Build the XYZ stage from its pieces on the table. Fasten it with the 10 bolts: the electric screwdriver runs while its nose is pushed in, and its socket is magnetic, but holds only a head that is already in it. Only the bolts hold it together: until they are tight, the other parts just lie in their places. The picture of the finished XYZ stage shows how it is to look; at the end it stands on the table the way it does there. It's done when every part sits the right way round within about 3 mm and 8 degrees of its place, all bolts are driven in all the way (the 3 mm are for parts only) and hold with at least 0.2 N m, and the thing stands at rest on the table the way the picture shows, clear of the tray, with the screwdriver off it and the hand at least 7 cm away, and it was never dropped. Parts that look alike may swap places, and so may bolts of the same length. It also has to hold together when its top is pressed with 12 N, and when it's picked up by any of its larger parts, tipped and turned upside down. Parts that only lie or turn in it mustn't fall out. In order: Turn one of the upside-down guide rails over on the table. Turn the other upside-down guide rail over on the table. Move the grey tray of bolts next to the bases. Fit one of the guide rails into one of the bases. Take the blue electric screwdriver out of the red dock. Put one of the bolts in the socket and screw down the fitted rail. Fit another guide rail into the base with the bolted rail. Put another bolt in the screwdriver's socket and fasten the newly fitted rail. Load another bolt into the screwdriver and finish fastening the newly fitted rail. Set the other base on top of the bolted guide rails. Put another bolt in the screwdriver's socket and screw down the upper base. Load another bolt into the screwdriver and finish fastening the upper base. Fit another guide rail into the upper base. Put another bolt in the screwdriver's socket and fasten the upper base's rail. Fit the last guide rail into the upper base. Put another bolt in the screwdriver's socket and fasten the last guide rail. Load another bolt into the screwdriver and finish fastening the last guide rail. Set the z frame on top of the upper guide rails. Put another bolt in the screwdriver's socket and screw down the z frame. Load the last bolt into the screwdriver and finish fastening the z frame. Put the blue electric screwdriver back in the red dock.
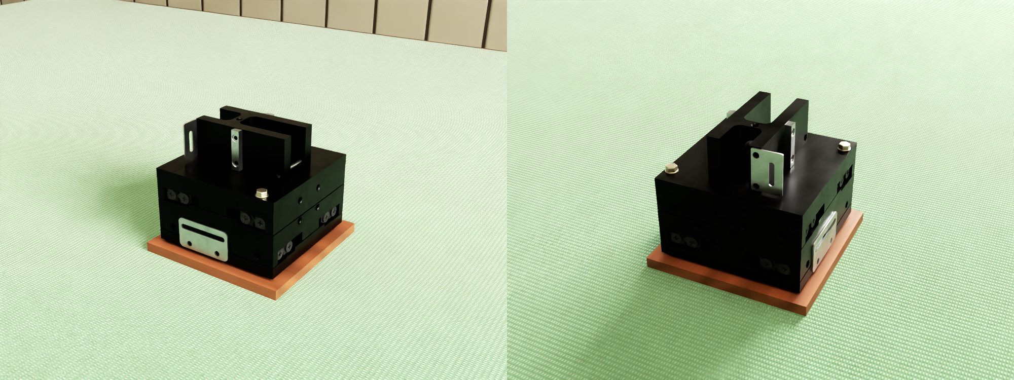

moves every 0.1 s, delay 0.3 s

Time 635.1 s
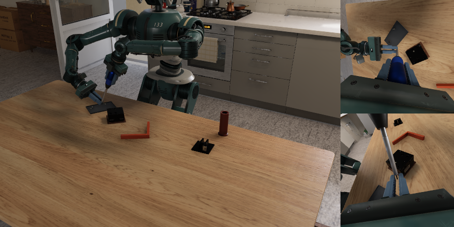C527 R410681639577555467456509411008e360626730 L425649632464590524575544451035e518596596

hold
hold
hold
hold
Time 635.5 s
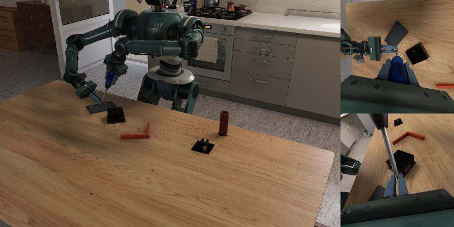C527 R410681639577555467456509411008e360626730 L425648632464590524575544451035e518596596

hold
hold
hold
hold
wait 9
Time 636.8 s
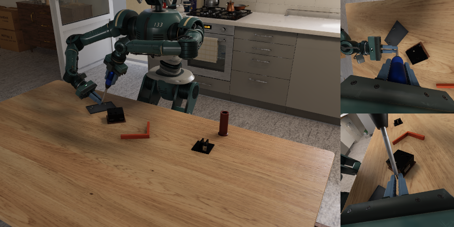C527 R410681640577555467456509411008e360626730 L425648632464590524575544451035e518596596

hold
hold
hold
hold
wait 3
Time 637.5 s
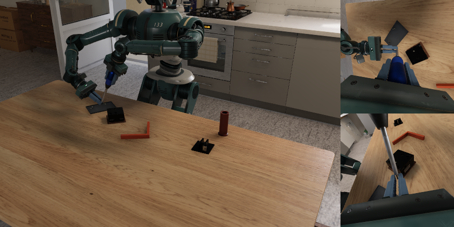C527 R410681639577555467456509411008e360626730 L425648632464590524575544451035e518596596

hold
hold
hold
hold
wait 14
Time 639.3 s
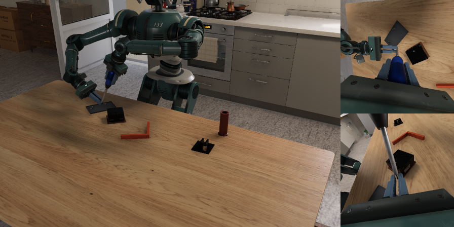C527 R410681639577555467456509411008e360626730 L425648632464590524575544451035e518596596

hold
R499499501 L501497500
R498497502 L502495499
R500496499500499501500 L504492496498500497500
R504496494499499502500 L506491493495500493500
R515498486499499503500 L508492490491500487500
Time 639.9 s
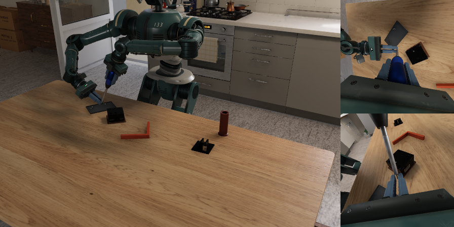C527 R410681640577555467456509411008e359625731 L425648632464590524575544451035e518596596

R528500477499498505500 L510495487486500480500
R534502473498498506500e505499466 L510498486485500478500e467473513
R531505475498498505500 L508502487487500481500
R522506482499499504500 L505504491491500487500
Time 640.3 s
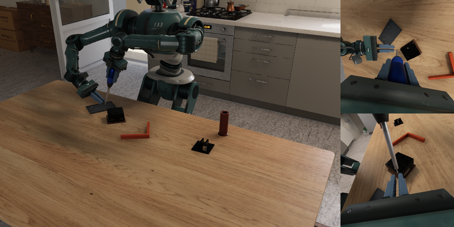C527 R414680636576557468457506410008e360625728 L428645628477596515580527447035e515591597

R511506489 L502504495495500493500
R504505496 L501503498
hold
hold
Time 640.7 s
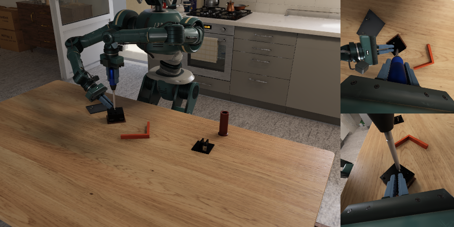C527 R425682626573561469459502409008e362626715 L431646624502600499584498445035e503583602

hold
hold
hold
hold
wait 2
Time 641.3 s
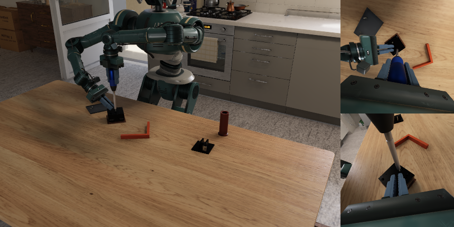C527 R426683626572561469459502409008e363626713 L431647623503600498584497445035e502583602

hold
hold
hold
hold
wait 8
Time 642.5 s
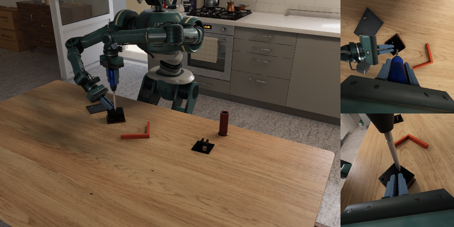C527 R426683626572561469459502409008e363626713 L431647623503600498584497445035e503583602

hold
hold
hold
hold
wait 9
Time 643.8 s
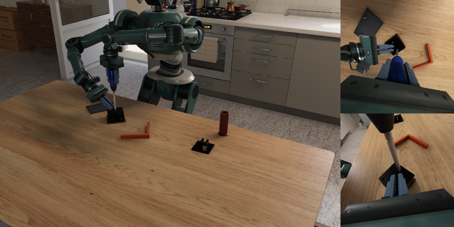C527 R426683626572561469459502409008e363626713 L431647623503600498584497445035e502583602

hold
hold
hold
hold
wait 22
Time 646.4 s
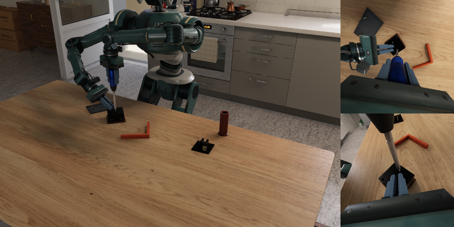C527 R426683626572561469459502409008e363626713 L431647623503600498584497445035e502583602

hold
hold
hold
hold
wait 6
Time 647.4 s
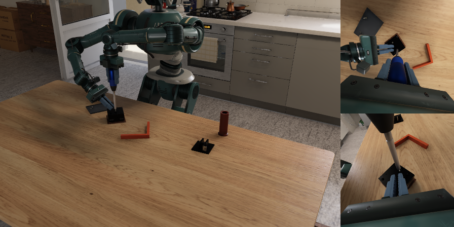C527 R426683626572561469459502409008e363626713 L431647623503600498584497445035e502583602

hold
hold
hold
hold
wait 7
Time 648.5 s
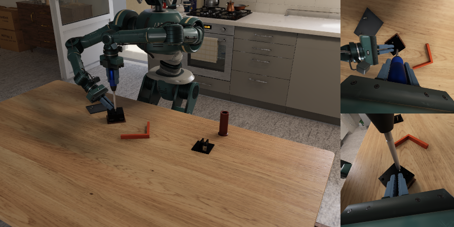C527 R426683626572561469459502409008e363626713 L431647623503600498584497445035e502583602

hold
hold
hold
hold
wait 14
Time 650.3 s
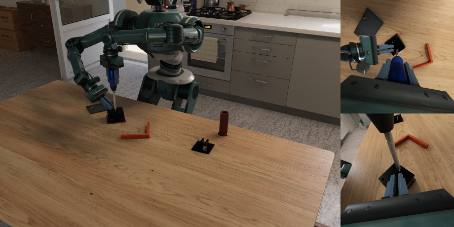C527 R426683626572561469459502409008e363626713 L431647623503600498584497445035e502583602

R500503500500499501500 L500501500
R499506500 L499504500
R499506500500500501500 L500505500
R500504500 L500504500
R501502500 L500502500
R501502500 L500502500
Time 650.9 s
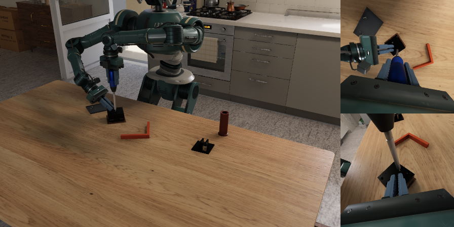C527 R426685626572562469460501409008e363627713 L431648623503600498584497445035e502584602

R500502500 L500502500
hold
L500501500
L500501500
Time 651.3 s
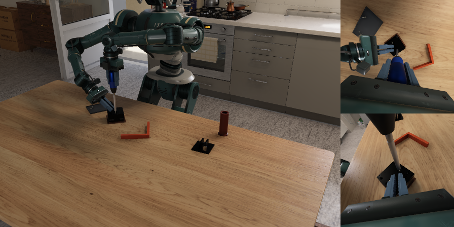C527 R426685626572562469459501409008e363627713 L431650623503600498584497445035e502585602

L500501500
L500501500
hold
hold
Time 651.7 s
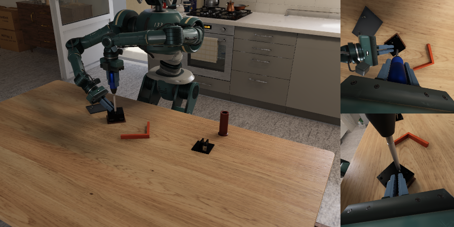C527 R426685626572562469459501409008e363627713 L431650623503600498584497445035e502585602

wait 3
L500501500
L500504500
L500506500
L500505500500501500500
L500505500
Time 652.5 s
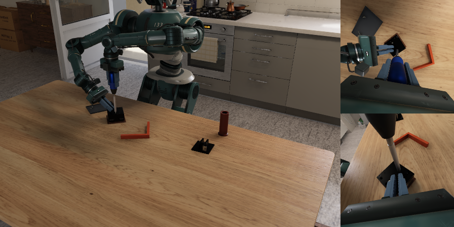C527 R426685626572562469459501409008e363627713 L431651623503600498584497445035e502585602

L500506500
L500505500500501500500
hold
L500505500
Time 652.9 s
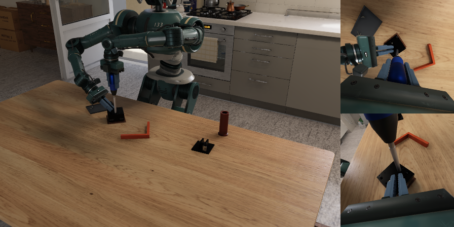C527 R426685626572562469459501409008e363627713 L431653623503600498583497445035e502586601

L500505500500501500500
hold
L500505500
hold
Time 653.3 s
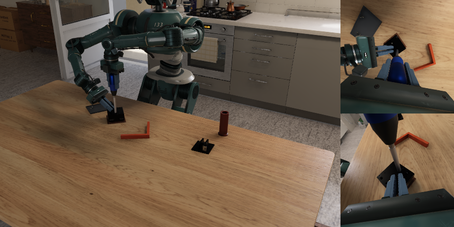C527 R426685626572562469459501409008e363627713 L431653623503600498583497444035e502587601

L500505499500501500500
L500505499
hold
L500505500500501500500
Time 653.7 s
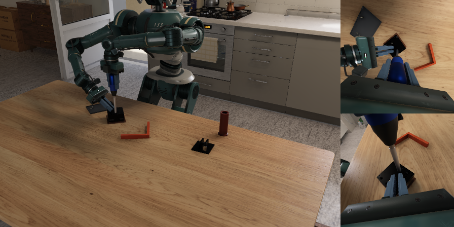C527 R426685626572562469459501409008e363627713 L431653623503600498582496443035e502587601

hold
L500506500
L500505499500501500500
L500505499
